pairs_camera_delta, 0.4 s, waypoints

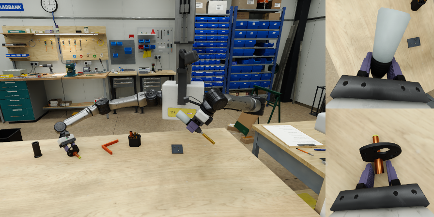R -607 281 1262, 50 86 -10, -59 26 -76, 32. L 137 84 885, -53 72 45, 36 -30 88, 37. Base. Camera 689, -1 -95 -32

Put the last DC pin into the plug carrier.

R: position x=+0 y=+0 z=-1 grip=-32 | L: position x=+0 y=-1 z=-1 rotation rx=+0.0 ry=+0.0 rz=+0.1 grip=-37 | base forward=-1 left=+0 turn_left=+0.0
